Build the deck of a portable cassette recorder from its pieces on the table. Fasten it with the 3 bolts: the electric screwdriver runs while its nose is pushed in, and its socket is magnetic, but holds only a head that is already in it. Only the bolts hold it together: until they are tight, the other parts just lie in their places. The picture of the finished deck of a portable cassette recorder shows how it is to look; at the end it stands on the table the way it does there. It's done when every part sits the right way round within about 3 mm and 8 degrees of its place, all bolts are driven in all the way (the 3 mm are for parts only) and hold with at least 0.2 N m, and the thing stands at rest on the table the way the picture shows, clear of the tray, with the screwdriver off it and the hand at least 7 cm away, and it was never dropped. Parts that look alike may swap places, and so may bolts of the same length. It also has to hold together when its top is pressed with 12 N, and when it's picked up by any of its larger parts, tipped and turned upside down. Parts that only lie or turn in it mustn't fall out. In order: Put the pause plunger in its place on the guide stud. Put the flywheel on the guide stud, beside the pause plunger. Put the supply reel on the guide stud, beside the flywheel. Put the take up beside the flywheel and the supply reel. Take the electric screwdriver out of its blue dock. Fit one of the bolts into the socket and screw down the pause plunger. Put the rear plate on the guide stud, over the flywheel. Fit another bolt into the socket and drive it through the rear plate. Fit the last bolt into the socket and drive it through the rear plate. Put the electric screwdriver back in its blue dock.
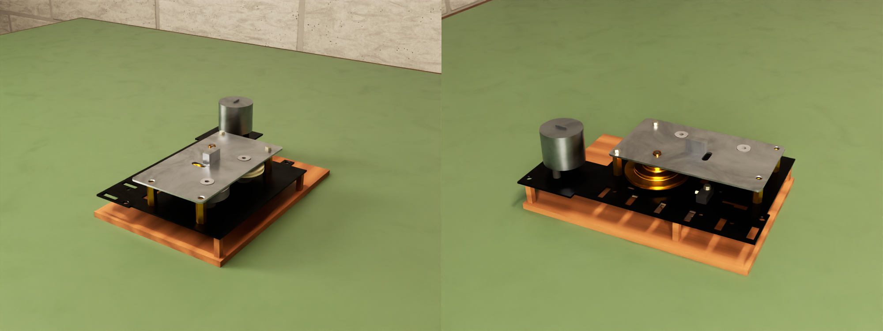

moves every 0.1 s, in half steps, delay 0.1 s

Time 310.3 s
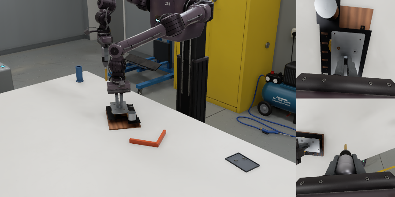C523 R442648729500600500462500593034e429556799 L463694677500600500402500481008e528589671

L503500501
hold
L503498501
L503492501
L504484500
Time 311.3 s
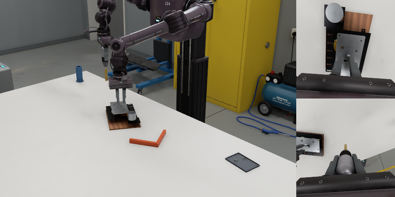C523 R442648729500600500462500593034e429557800 L468686675500600499403500475016e536583666

L584494455500476500500
L586498450500472500500
L590502449502472499500
L588500451500472500500
L589502453500470500500
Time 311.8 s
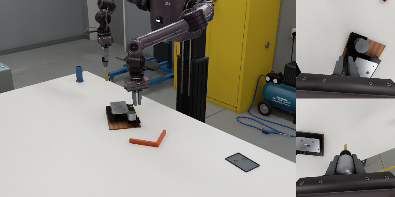C523 R443648729500600500462500593034e429556799 L491685661500600500412500452012e559582659

L587502454500472500500
L587502452500472500500
L585502453499472498500
L585502453499472498500
L583502453500472500500
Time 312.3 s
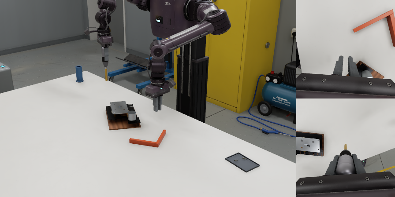C523 R443648729500600500462500593034e429556799 L514686648500600499429500430012e582583659

L585502453500472500500e558500512
L586500450500472500500
L583502449500472500500
L584504451500472500500
L582508451500474500500
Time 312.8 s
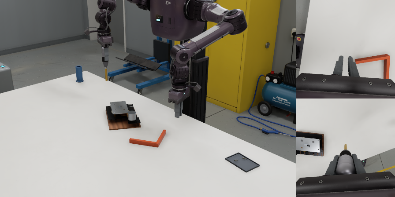C523 R443648729500600500462500593034e429556799 L538687633500600500450500413012e599584663

L579518455499480498500
L577526460499486498500
L566532466
L551532472498498501500
L533524481
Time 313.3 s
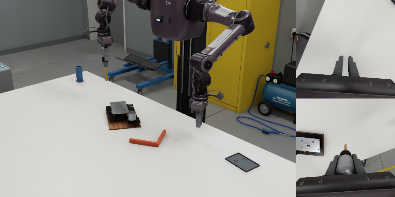C523 R443648729500600500462500593034e429556799 L558694621500600500463500407012e604587666

L520512490
L510504498
hold
hold
hold
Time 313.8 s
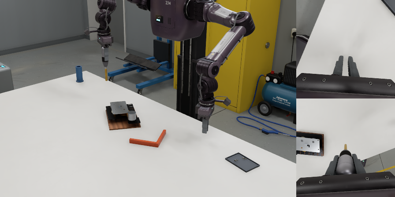C523 R443648729500600500462500593034e429556799 L562697619500600500463500407012e604587666

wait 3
B500504500
B500512500
B500523499
B501534499
B501542499
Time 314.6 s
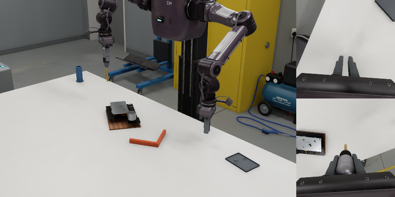C523 R446648725500600500462500593034e435556792 L565696614500600499463499407012e610587658

B501547499
B501551498
B501552498
B500550499
B500546499
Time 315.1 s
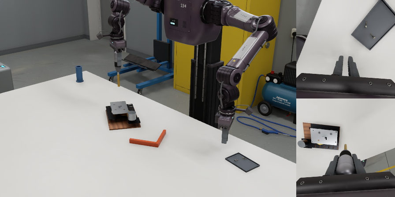C523 R465648703500600500463500593034e453556772 L583697592500600500462500407012e627587637

B501540499
B501533499
B500523499
B500512499
hold
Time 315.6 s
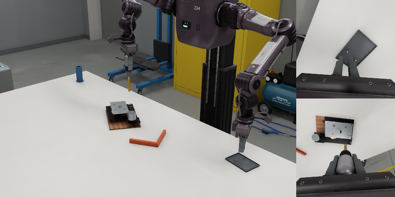C523 R477648689500600500463499593034e463556761 L594697578500600500462500408012e637587625

hold
hold
hold
hold
hold
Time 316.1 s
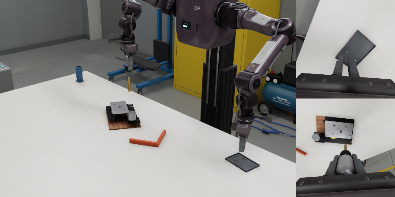C523 R476648690500600500463500593034e463556760 L594697578500600500462500408012e637587625

hold
hold
hold
hold
hold
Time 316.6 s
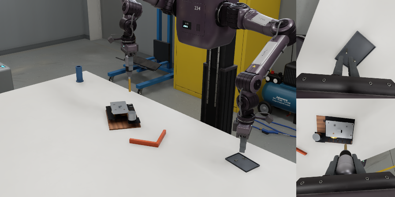C523 R476648690500600500463500593034e463556760 L594697578500600500462500408012e637587625

hold
hold
hold
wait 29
L501500502
L503506501
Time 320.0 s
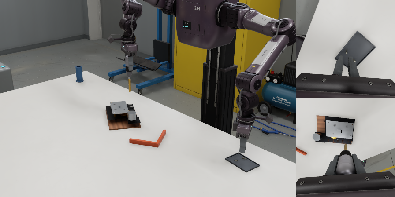C523 R476648690500600500463500593034e463556760 L594697578500600500462500408012e637587625

L506512500500498500500
L506520500
L506524500
L504524499500498500500
L504518499
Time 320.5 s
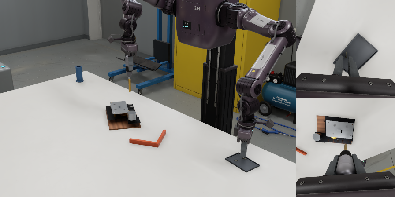C523 R476648690500600500463500593034e463556760 L595703577500600500463500407012e634589624

L501510502
L501504504
hold
L501500502498500501494
hold
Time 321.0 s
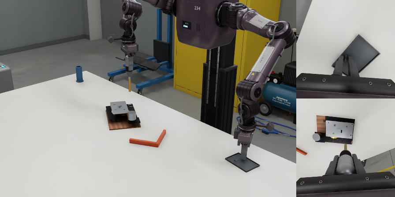C523 R476648690500600500463500593034e463556760 L595705577500600500464500407012e633589623

L501500502500500500500
hold
hold
hold
hold
hold
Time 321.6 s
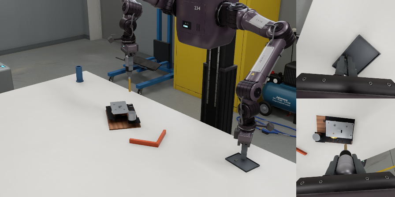C523 R476648690500600500463500593034e463556760 L596705577500600500464500407006e633590623

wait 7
L498498501
L498494501
L497490499498496501500
L496486500500484500500
L492484497500472500500
L486490492500458500500
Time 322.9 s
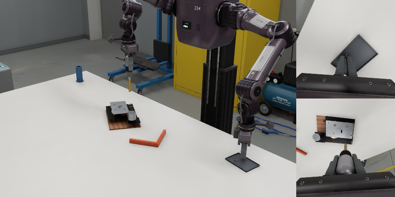C523 R476648690500600500463500593034e463556760 L594703576500600500475500403006e633589623

L484498491500452500500
L487506494500462500500
L492510497498476501500
L497508499
L501506502500498500500
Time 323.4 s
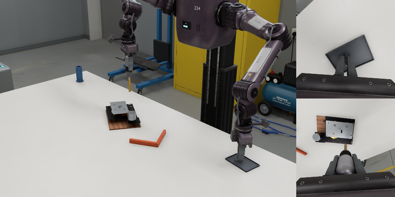C523 R476648690500600500463500593034e463556760 L591705574500600500504500400006e630591622

hold
hold
hold
hold
hold
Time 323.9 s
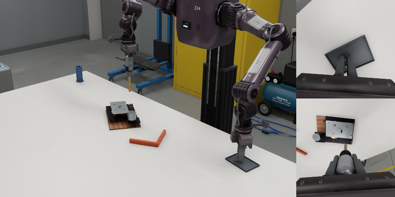C523 R476648690500600500463500593034e463556760 L591705574500600500504500400006e629591622

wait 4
L500498504500500500506
hold
hold
hold
L501498502
hold
L499494503
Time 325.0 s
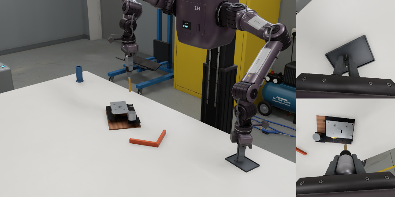C523 R476648690500600500463500593034e463556760 L591705574500600500504500400012e629591622

L499488503
L501482502500504500497
L501478502500514500506
L501478504500528500500
L501480504498542501500
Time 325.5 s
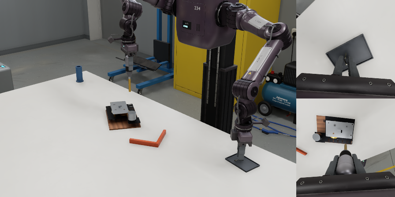C523 R476648690500600500463500593034e463556760 L591702574500600500496500400012e631590622

L503486503500556500500e497488499
L503492503500566500500
L501494502500572500500
L502496506500572500500
L503496503500572500500
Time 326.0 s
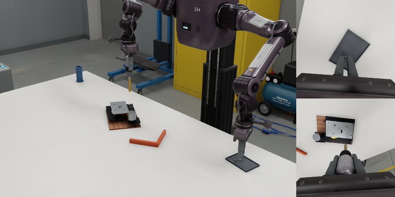C523 R476648690500600500463500593034e463557761 L592699574500600500441500419008e632588622

L503496503500574500500
L503496503498574501500
L503496503498574501500
L503496503500572500500
L503496503500572500500
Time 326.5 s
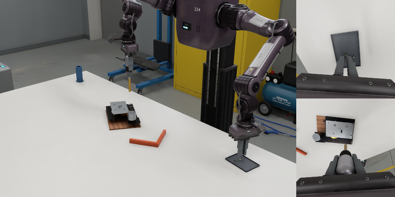C523 R476648690500600500463500593034e463557761 L593699574500600500403500477008e632587623

L505496502500574500500
L505496502500574500500
L503496503498572501500
L503496503498572501500
L505496502500574500500e497506499
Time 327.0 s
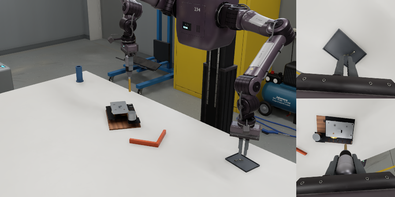C523 R476648690500600500463500593034e463557761 L594699574500600500411500545008e633586623

Re499494492 L503496503500574500500
L504496505500574500500e496504500
Re499496492 L503496503500574500500
L508498503499568498500e497508499
Re500496494 L500494500498560501500
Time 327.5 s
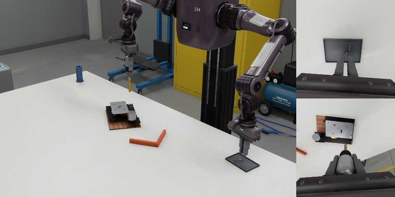C523 R476648690500600500463500593034e463556760 L595698574500600501462499593008e633586623

L504498505500550500500e498510501
L499494503500534500500
L504500505500518500500
hold
L501496504500502500500
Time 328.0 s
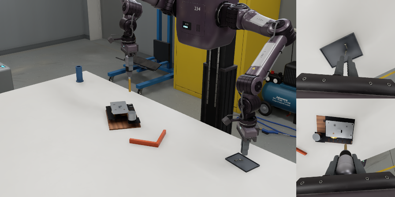C523 R476648690500600500463500593034e463556760 L595698574500600500495500600008e634587623

hold
hold
L501498502
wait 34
L499500503
L499504503500502500500
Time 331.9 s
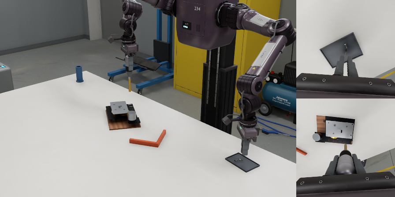C523 R476648690500600500463500593034e463556760 L595698574500600500496500600008e634587623

L501512502500506500500
L501520502500508500500
L501524502500508500500
L501524502498506501500
L501518504
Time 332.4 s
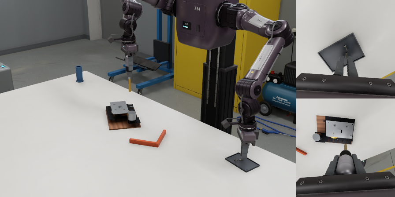C523 R476648690500600500463500593034e463556760 L595704574500600501502499600008e631589622

L503510501
hold
hold
L499498503500502500492
hold
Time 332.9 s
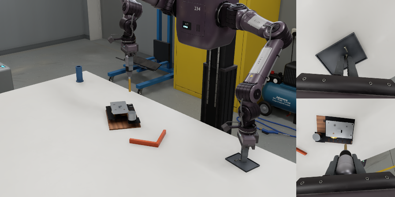C523 R476648690500600500463500593034e463556760 L595706573500600500502500600008e630589622

hold
hold
hold
hold
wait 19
R503494501499500498500 L501494504
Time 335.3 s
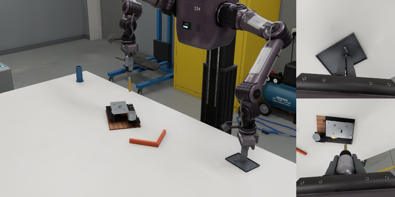C523 R476648690500600500463500593034e463556760 L595706573500600500503500600002e630589622

R504488499497500493500 L501486504
R507484491492500484500 L499470503
R513484482485500472500 L498452505
R519486476481500462500 L492444514501500502500
R520488473480500458500 L481444524501502504500
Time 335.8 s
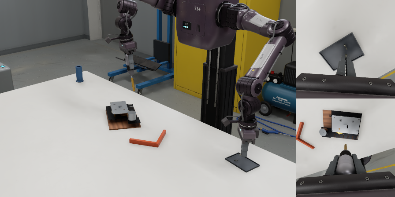C523 R480644685524596489465520592034e460560766 L593695575499600500503500600002e635587624

R517492476484502463500 L466454539503504507500
R511494485488502475500 L452468553507506512500
R508496493492500486500e497508503 L443480563508506516500
L435488572509508518500
L431492576508508521500
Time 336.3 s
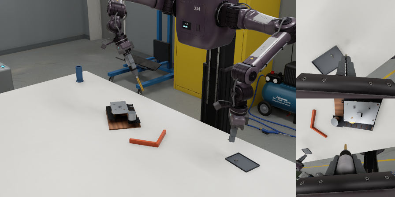C523 R482644681540590481470532590034e458566770 L580689589487599506509495599002e641586627

L429494577508508521500
L428494575506508521500
L428496575506508521500
L428496575506508521500
L427494573506508521500e484498491
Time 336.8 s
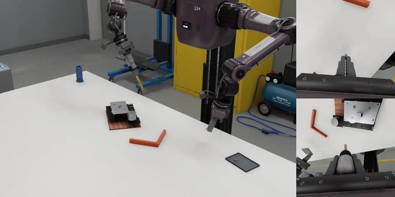C523 R482644681540590481470532590034e458566770 L558688611467593515519491598002e642587627

L429494572506508521500
L430496574506508521500
L431496576506508521500
L430492574504506522500
L428492575503506520500e466506483
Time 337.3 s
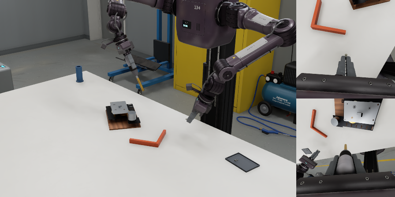C523 R482644681540590481470532590034e458565769 L540687630453585522527490596002e637588625

L428492575503508520500
L430490574504508522500
L435492576504506522500
L436490578502506523500
L433490577502506523500e446520487
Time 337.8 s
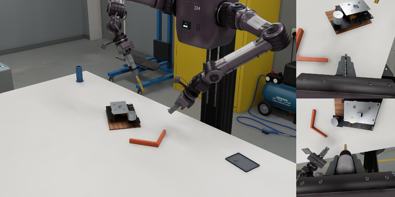C523 R482644681540590481470532590034e458565770 L520685650438573529535493593002e626592621

L432492575502504523500
L432496573502504523500
L436494567502506521500
L445492557502504516500
L459492544501502513500
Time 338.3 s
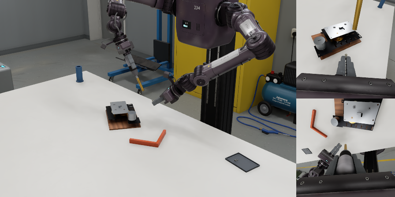C523 R481644681540590481470532590034e458565769 L502684669427560534540498591002e611600619

L475494531500502511500
L489498517
L498498505501500502500
L501500502
hold
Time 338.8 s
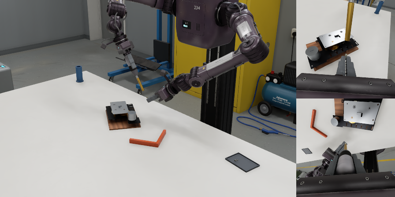C523 R482644681540590481470532590034e458565770 L499683674425556534541499591002e608603620

hold
L503498501
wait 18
L499496503501500504500
L493488505504500511500e496504500
L488478507507500519500
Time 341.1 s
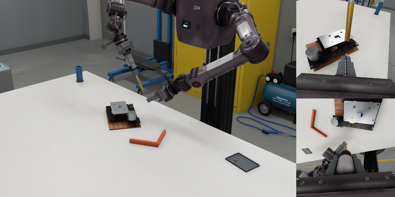C523 R482644681540590481470532590034e458565770 L498682674422551536541500591002e608603620

L482468509509500524500
L484468508511500524500
L490476506506500515500
L495486504502500506500
L499492503
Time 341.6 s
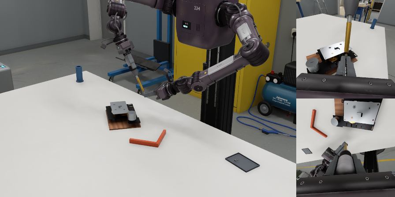C523 R482644681540590481470532590034e458565770 L494676675416538538541500591002e608606621

hold
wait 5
L501496502
L499494503
L499494503
L499494503
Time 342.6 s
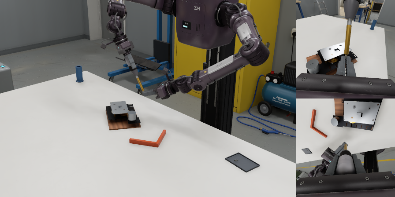C523 R482644681540590481470532590034e458565770 L494675675416538538541499591002e608606620

L497496503
L497498503
L497498503
L498498505
L500498504495500491500
